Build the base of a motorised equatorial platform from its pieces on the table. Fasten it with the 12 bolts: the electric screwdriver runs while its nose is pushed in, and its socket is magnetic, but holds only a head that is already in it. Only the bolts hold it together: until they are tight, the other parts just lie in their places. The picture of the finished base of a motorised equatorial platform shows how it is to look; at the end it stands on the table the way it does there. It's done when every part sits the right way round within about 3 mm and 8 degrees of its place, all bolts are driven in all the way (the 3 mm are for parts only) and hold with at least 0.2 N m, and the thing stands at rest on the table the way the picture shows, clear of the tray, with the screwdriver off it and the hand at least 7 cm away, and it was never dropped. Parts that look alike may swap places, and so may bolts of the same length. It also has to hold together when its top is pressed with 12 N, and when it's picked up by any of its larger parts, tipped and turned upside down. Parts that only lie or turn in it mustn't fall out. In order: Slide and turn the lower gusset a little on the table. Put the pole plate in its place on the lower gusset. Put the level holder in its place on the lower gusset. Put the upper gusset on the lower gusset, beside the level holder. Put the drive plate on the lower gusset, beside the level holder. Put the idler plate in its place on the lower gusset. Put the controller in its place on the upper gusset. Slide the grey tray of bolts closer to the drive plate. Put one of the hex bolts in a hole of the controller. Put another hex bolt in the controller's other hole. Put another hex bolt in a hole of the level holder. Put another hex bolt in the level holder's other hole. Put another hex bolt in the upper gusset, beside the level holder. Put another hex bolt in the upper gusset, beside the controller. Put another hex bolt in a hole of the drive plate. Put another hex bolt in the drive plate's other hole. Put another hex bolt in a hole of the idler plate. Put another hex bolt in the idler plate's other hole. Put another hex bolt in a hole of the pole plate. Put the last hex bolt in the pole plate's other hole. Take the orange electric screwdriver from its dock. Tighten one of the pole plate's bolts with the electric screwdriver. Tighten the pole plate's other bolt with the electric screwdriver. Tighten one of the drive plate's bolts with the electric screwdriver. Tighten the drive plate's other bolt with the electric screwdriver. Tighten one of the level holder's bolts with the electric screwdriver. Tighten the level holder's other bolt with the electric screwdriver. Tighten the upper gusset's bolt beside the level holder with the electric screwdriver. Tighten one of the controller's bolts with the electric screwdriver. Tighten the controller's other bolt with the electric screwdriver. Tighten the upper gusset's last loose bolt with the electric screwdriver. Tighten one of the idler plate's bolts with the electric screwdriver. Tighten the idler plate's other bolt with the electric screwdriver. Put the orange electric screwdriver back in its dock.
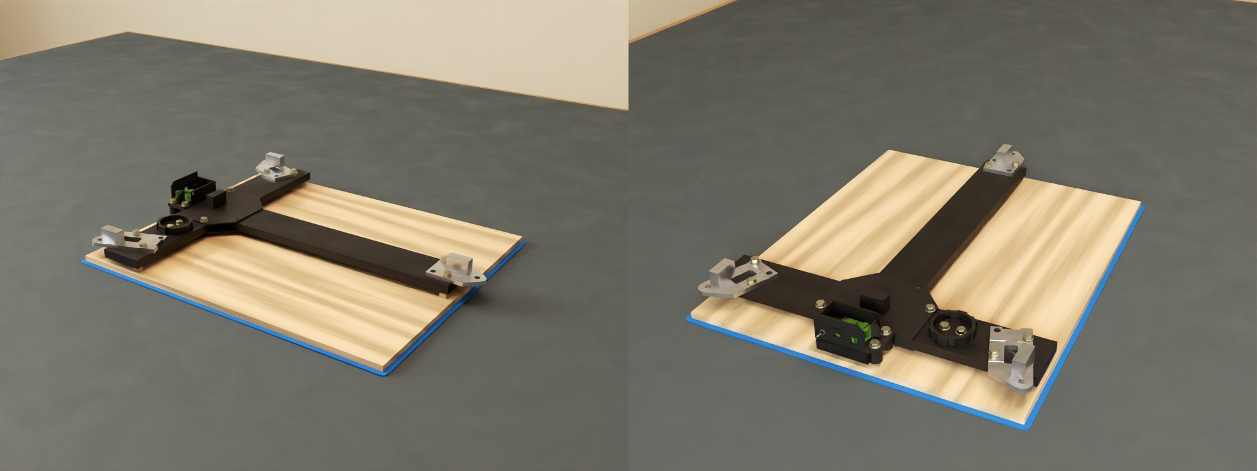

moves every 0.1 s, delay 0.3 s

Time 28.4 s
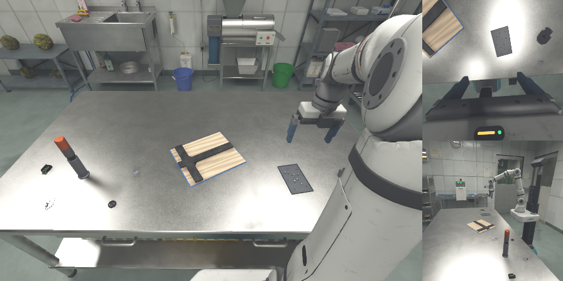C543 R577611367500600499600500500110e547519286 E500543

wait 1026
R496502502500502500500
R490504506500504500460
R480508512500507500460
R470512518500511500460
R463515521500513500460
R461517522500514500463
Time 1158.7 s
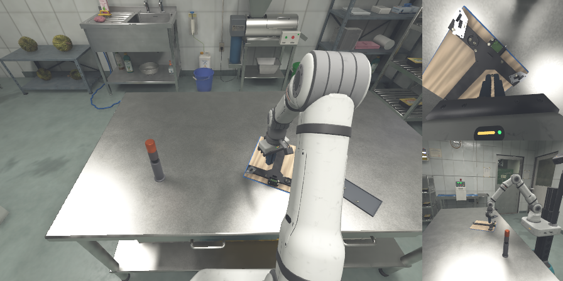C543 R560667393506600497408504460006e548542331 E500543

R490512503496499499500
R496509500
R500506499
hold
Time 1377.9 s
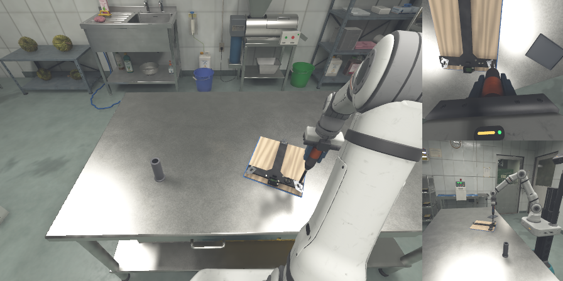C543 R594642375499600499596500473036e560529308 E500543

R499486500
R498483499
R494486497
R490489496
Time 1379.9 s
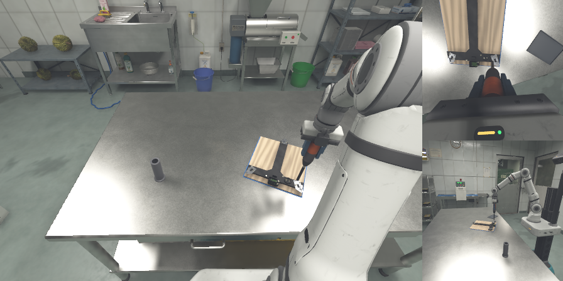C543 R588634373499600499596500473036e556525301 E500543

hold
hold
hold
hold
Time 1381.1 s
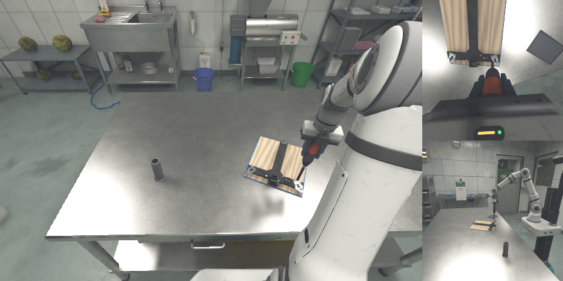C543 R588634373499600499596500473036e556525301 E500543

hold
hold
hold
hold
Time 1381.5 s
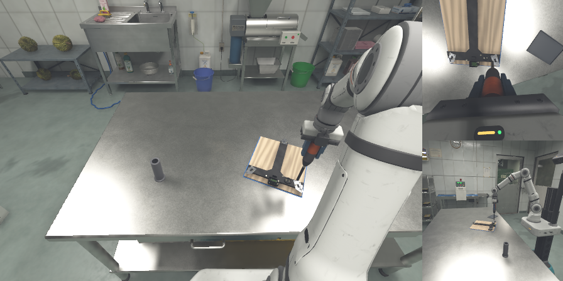C543 R588634373499600499596500473036e556525301 E500543

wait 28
R500499499
R500501499
R500504498
R499508497
R499510497
R500509498
R500506499
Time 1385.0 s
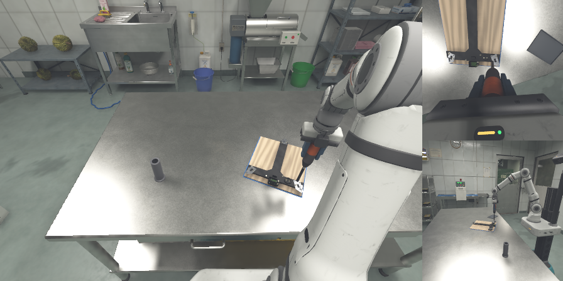C543 R588635372499600499596500473036e556525302 E500543

R500504499
R499503500
R500503500
R500503500
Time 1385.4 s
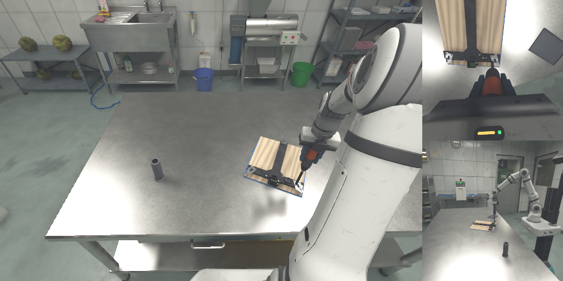C543 R588640372499600499596500473036e557526303 E500543

R500503500
R500504500
R500504500
R500504499
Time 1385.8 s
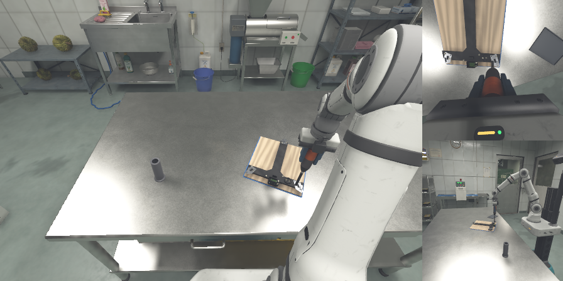C543 R588641372500600498596500473036e557526304 E500543

hold
hold
R500504500
hold
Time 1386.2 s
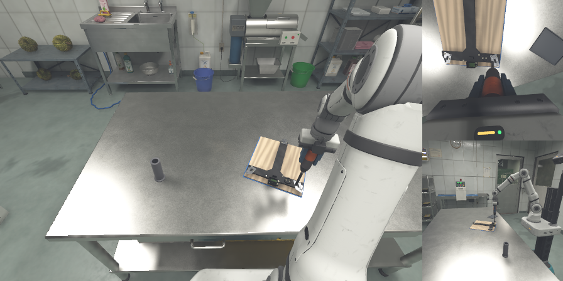C543 R588641371500600499596500473036e557526304 E500543

hold
hold
hold
hold
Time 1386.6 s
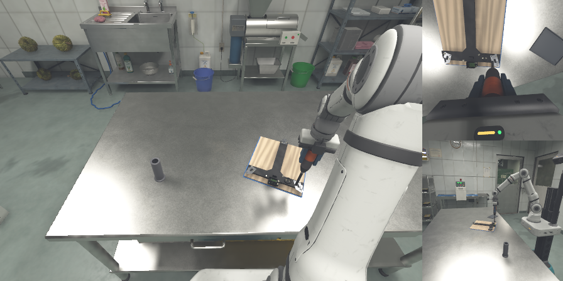C543 R588641372500600499596500473036e557526304 E500543

hold
hold
hold
R500504500
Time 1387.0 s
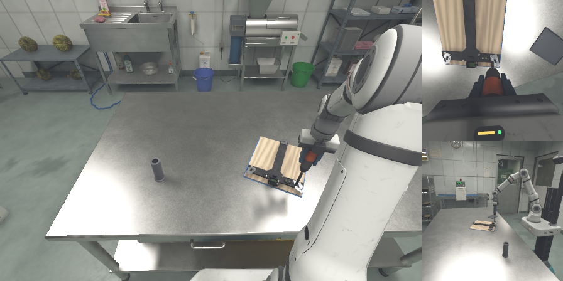C543 R588641372499600499596500473036e557526304 E500543

hold
hold
hold
hold
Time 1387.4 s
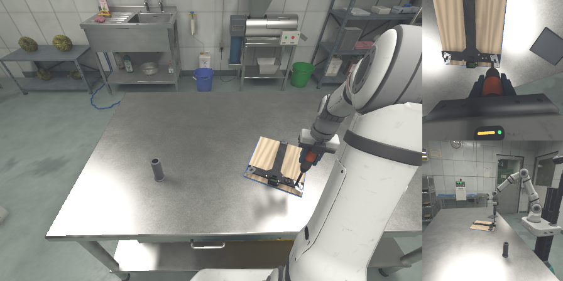C543 R588642372499600499596500473036e557526305 E500543

hold
hold
hold
hold
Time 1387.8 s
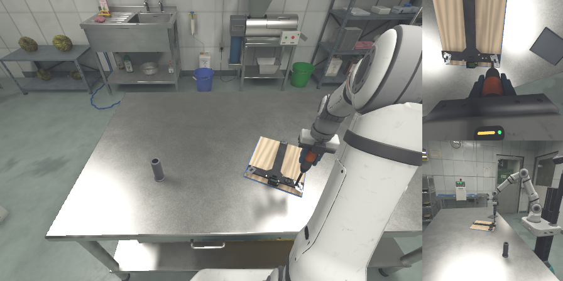C543 R588642372499600499596500473036e557526305 E500543

hold
hold
hold
hold
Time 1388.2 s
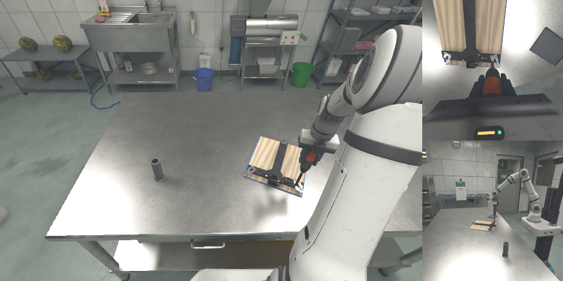C543 R588642372499600499596500473036e557526305 E500543

hold
hold
R500504500
hold
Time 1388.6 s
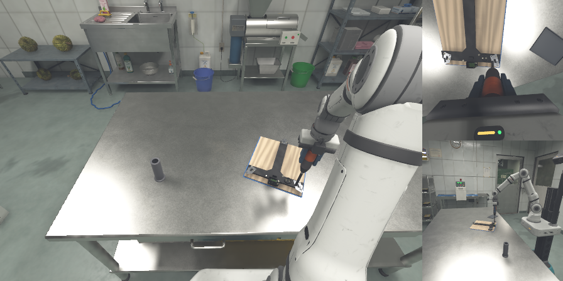C543 R588642372499600499596500473036e557526305 E500543

hold
hold
hold
hold
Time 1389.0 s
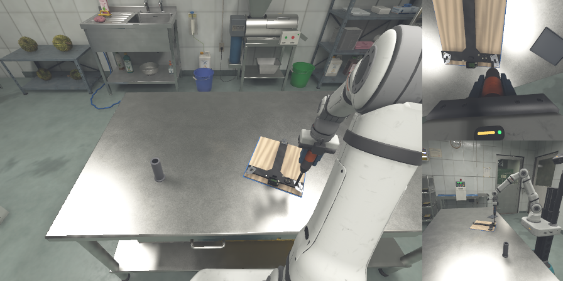C543 R588642372499600499596500473036e557527305 E500543

hold
hold
hold
hold
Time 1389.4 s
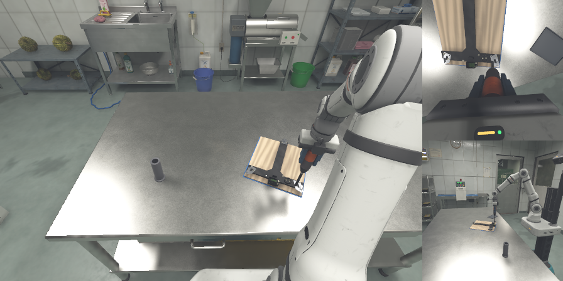C543 R588642372499600499596500473036e557527305 E500543

hold
R500503500
hold
hold
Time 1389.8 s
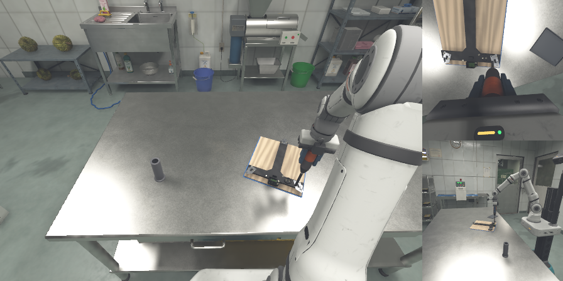C543 R588642372500600499596500473036e557527305 E500543

hold
hold
hold
hold
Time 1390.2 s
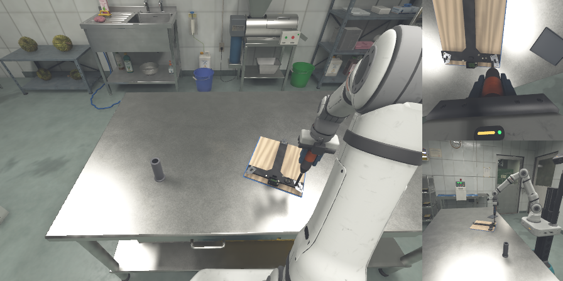C543 R588642372500600499596500473036e557527305 E500543

hold
hold
hold
hold
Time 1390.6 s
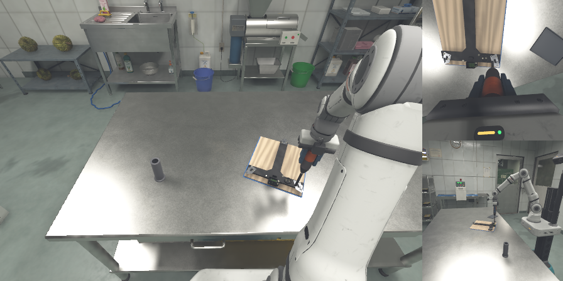C543 R588642372500600499596500473036e557527305 E500543

hold
hold
hold
hold
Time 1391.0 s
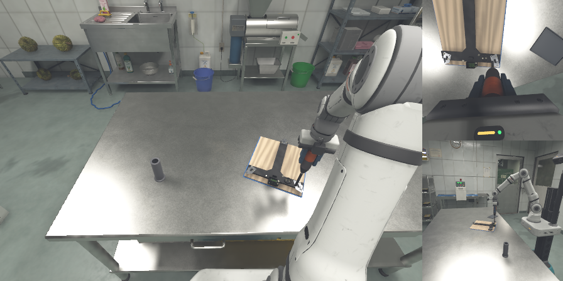C543 R588642372499600499596500473036e557527305 E500543

hold
hold
hold
hold
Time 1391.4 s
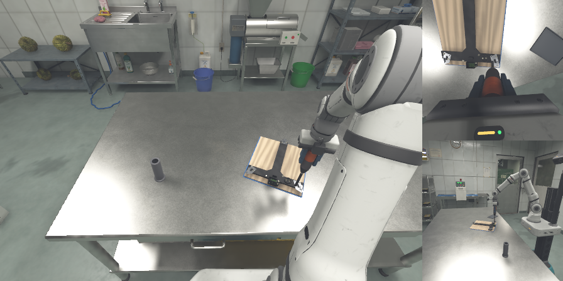C543 R588642372499600499596500473036e557527305 E500543

hold
hold
hold
hold
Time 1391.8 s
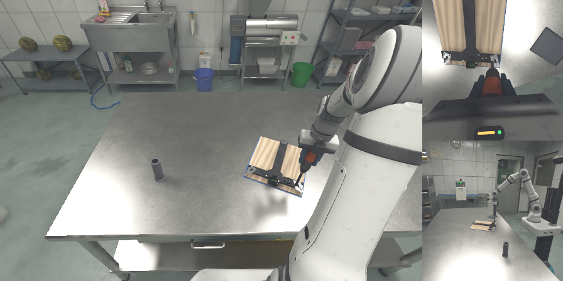C543 R588642372499600499596500473036e557527305 E500543

hold
hold
hold
hold
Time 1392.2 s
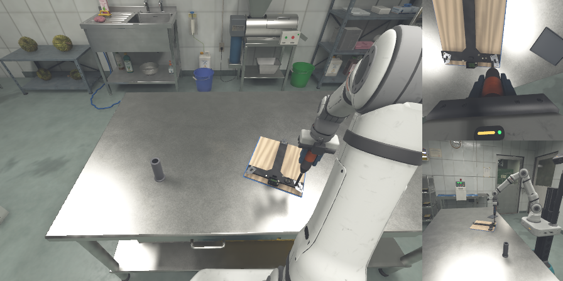C543 R588642372499600499596500473036e557527305 E500543

hold
hold
hold
hold
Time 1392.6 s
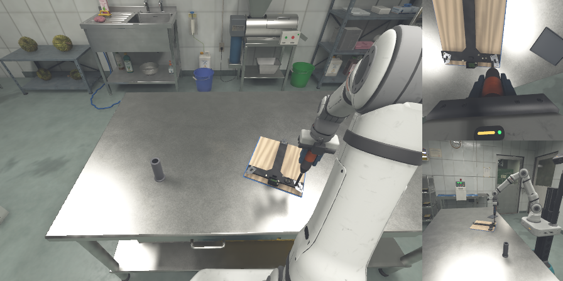C543 R588642372500600499596500473036e557527305 E500543

hold
hold
hold
hold
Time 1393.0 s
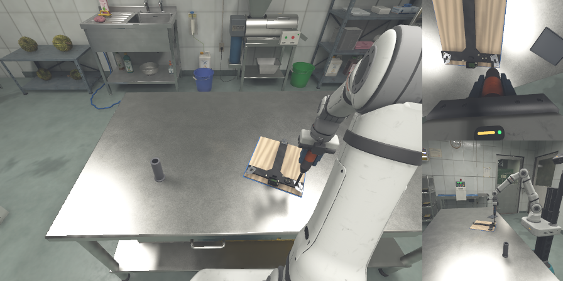C543 R588642372499600499596500473036e557527305 E500543

hold
hold
hold
hold
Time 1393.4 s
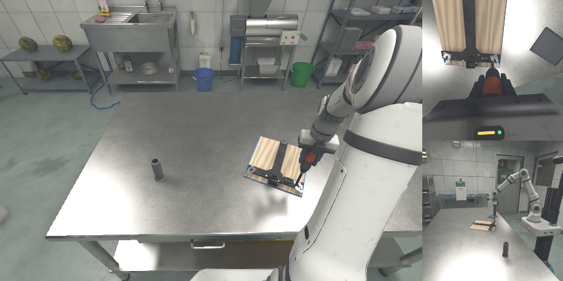C543 R588642372499600499596500473036e557527305 E500543

hold
hold
hold
hold
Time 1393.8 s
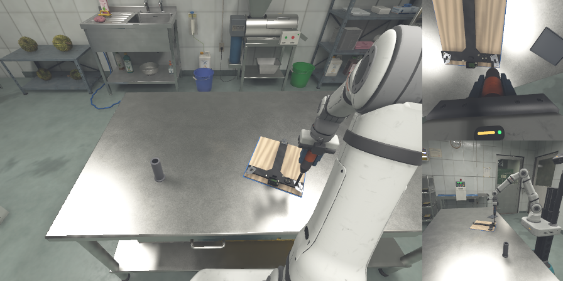C543 R588642372499600499596500473036e557527305 E500543

hold
hold
hold
hold
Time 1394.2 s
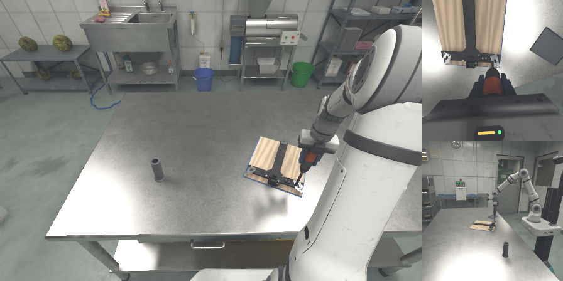C543 R588642372499600499596500473036e557527305 E500543

hold
hold
hold
hold
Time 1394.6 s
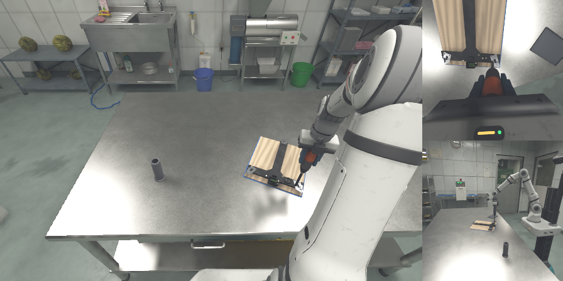C543 R588642372499600499596500473036e557527305 E500543

hold
hold
hold
hold
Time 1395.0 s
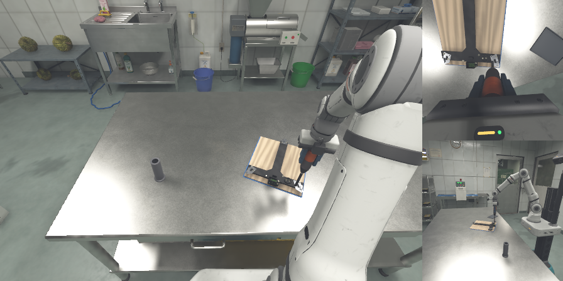C543 R588642372499600499596500473036e557527305 E500543

hold
hold
hold
hold
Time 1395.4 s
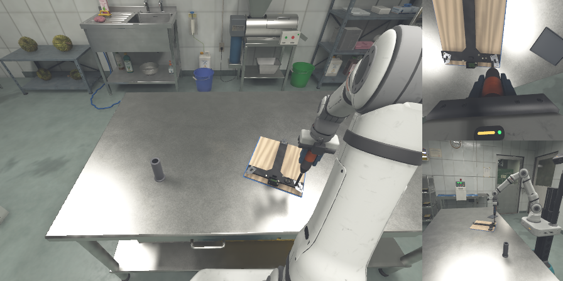C543 R588642372500600499596500473036e557527305 E500543

hold
hold
hold
hold
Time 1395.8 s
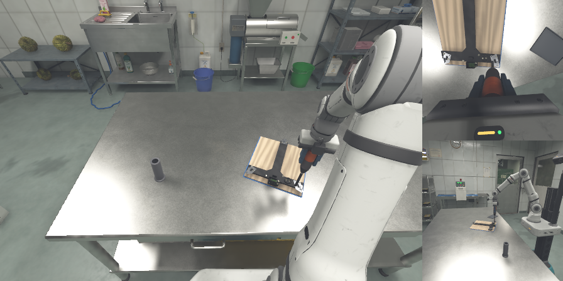C543 R588642372499600499596500473036e557527305 E500543

hold
hold
hold
hold
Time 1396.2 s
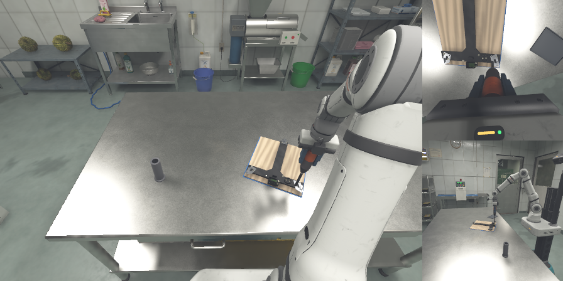C543 R588642372499600499596500473036e557527305 E500543

hold
hold
hold
hold
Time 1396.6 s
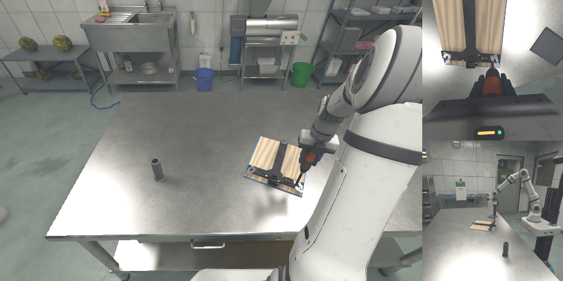C543 R588642372499600499596500473036e557527305 E500543

hold
hold
hold
hold
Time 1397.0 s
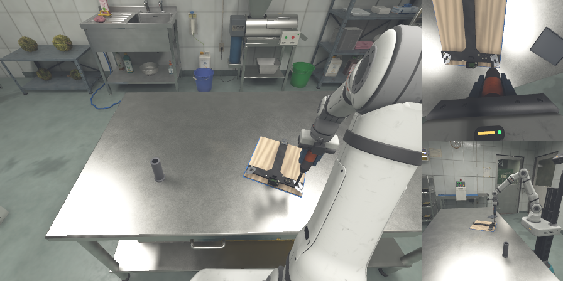C543 R588642372499600499596500473036e557527305 E500543

hold
hold
hold
hold
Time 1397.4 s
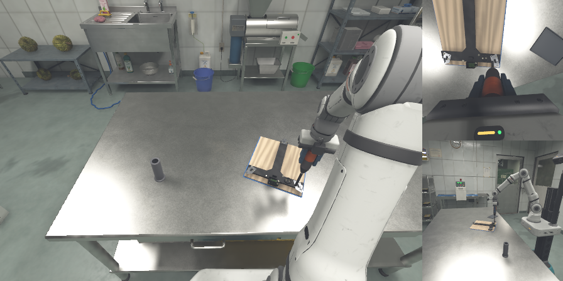C543 R588642372499600499596500473036e557527305 E500543

hold
hold
hold
hold
